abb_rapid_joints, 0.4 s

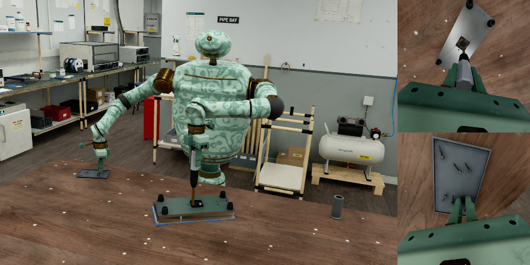R joints -28 58 13 107 82 -89 -98, 265 -497 778, 0 0 -100, -75 -66 0, 10. L joints 95 21 -93 91 122 -105 65, 485 65 995, 0 0 -100, 63 78 0, 29. Torso joints 347. Base. Camera 1757 454 1515, -92 -27 -29, -30 95 5
T_ROB_R: MoveAbsJ [-28.5,57.6,12.5,106.7,82.2,-89.1,-97.9], vmax, fine, tool0;
T_ROB_R: g_MoveTo 10.3;
T_ROB_L: MoveAbsJ [95.2,20.8,-92.7,91.2,122.1,-105.4,64.9], vmax, fine, tool0;
T_ROB_L: g_MoveTo 29.2;
Set_torso [347.4];
Set_base [0.0,0.0,0.0];

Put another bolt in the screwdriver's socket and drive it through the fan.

T_ROB_R: MoveAbsJ [-27.6,57.1,11.5,105.8,81.5,-88.6,-98.4], vmax, fine, tool0;
T_ROB_L: MoveAbsJ [95.0,20.7,-92.8,91.1,121.7,-105.3,64.8], vmax, fine, tool0;
T_ROB_L: g_MoveTo 19.2;
Set_base [0.0,0.3,0.0];
